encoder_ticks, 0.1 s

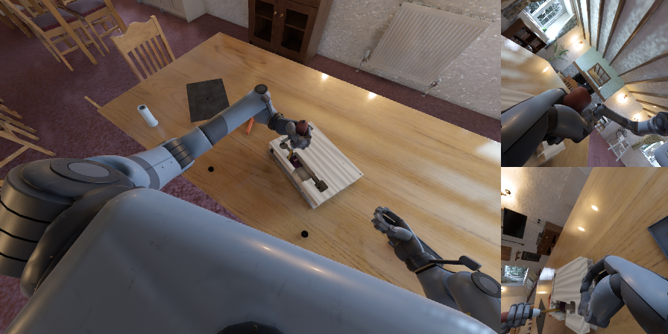R joints -49 53 11 124 132 -29 27, 359 -287 121, 36 93 1, 77 -29 -57, 0, tips 18 39 107, 24 50 109, 6 43 72, -13 41 64. L joints 32 24 -28 77 128 -89 5, 438 -22 214, -91 -42 3, -42 91 -3, 0, tips 38 -59 105, 24 -37 71, 6 -35 70, -12 -32 65. Torso joints 672. Base. Head 21 62. Camera 109 23 648, 44 17 -88, 36 -93 0
1489,2651,2169,3458,3547,1722,2355,0,18,39,107,24,50,109,6,43,72,-13,41,64,2415,2318,1726,2927,3503,1037,2103,0,38,-59,105,24,-37,71,6,-35,70,-12,-32,65,672,0,0,2048,2286,2756

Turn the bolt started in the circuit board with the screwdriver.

1490,2653,2169,3458,3547,1723,2356,0,18,40,107,24,50,108,6,43,72,-13,41,64,2417,2315,1727,2920,3503,1034,2100,0,36,-64,102,24,-44,56,7,-45,58,-12,-43,52,672,0,0,2048,2286,2756
